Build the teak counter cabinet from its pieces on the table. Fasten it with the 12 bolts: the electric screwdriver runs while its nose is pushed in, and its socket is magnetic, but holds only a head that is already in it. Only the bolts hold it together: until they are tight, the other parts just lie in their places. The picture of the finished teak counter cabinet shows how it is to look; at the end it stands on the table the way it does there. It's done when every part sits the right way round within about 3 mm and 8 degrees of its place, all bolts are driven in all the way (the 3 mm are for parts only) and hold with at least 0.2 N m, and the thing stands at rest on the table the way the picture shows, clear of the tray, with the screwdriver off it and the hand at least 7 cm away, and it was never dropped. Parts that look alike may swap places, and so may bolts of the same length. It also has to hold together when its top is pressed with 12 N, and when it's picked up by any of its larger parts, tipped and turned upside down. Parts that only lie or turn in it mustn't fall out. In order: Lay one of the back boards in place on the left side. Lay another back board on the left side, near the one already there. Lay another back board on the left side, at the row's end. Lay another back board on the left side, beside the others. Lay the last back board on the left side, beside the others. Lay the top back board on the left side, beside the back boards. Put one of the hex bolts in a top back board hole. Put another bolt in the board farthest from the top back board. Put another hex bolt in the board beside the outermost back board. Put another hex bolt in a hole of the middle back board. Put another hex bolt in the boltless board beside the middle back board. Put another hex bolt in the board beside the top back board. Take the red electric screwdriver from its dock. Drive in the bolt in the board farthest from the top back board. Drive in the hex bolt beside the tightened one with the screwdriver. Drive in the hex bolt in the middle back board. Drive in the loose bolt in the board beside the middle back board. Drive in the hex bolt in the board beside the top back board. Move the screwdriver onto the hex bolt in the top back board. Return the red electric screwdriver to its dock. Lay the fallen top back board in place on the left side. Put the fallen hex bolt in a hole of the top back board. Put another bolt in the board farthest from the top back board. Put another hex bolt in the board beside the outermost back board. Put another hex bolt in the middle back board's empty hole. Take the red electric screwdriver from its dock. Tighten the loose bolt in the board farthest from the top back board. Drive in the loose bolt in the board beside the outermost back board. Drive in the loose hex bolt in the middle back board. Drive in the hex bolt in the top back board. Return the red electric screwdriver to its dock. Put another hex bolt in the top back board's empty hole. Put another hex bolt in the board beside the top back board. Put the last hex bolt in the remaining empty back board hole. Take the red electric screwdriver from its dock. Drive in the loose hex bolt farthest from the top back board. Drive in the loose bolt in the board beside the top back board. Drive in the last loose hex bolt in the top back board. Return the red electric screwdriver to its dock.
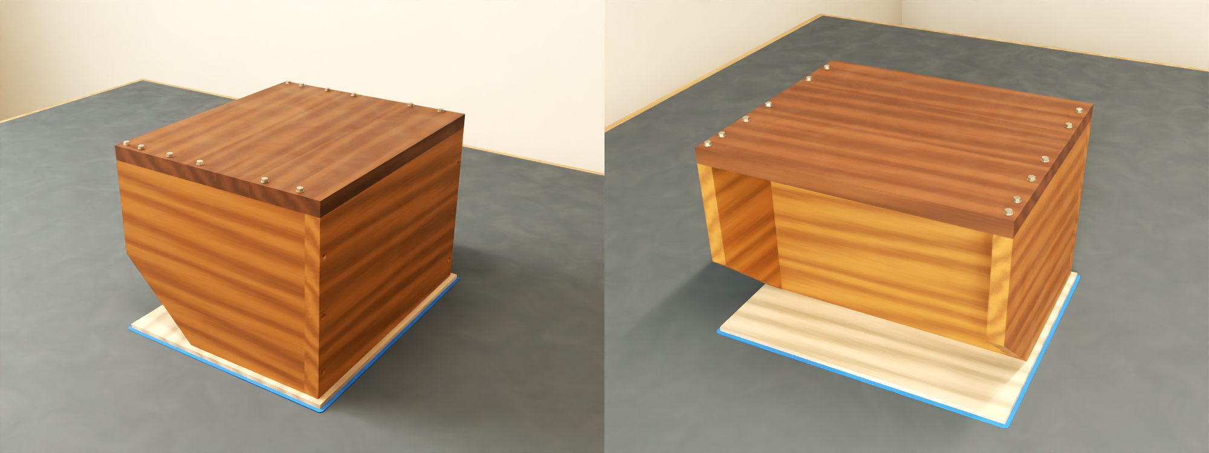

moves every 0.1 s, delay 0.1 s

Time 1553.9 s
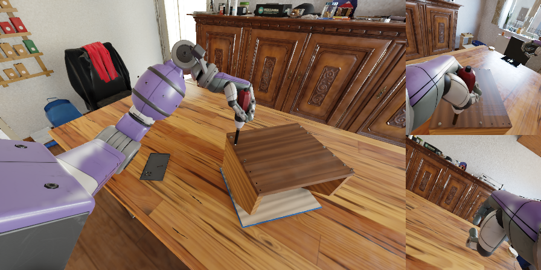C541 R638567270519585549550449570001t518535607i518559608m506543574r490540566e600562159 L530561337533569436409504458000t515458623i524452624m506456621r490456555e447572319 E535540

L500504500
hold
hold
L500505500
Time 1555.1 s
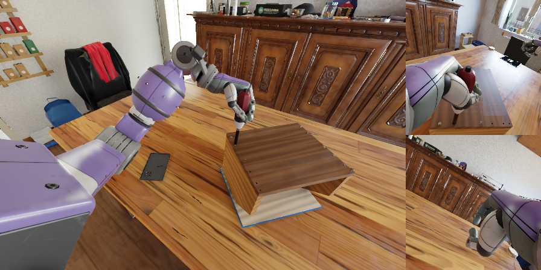C541 R638567270519585549550449570001t518535607i518559608m506543574r490540566e600562159 L530561337533569436409504458000t515458623i524452624m506456621r490456555e446573318 E535540

L500505500
hold
hold
hold
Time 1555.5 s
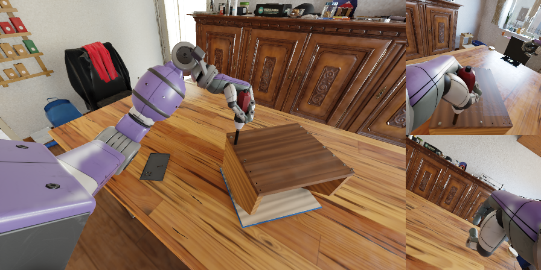C541 R638567270519585549550449570001t518535607i518559608m506543574r490540566e600562159 L530561337533569436409504458000t515458623i524452624m506456621r490456555e446573318 E535540

hold
hold
L501505499
hold
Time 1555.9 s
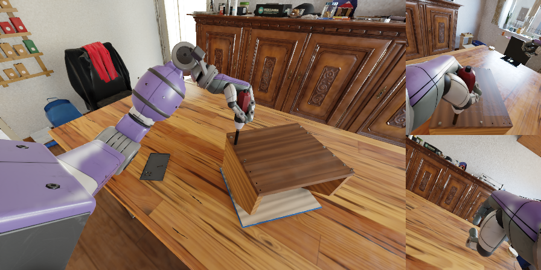C541 R638567270519585549550449570001t518535607i518559608m506543574r490540566e600562159 L530561337533569436409504458000t515458623i524452624m506456621r490456555e446573318 E535540

L500504500
L500504500
hold
hold
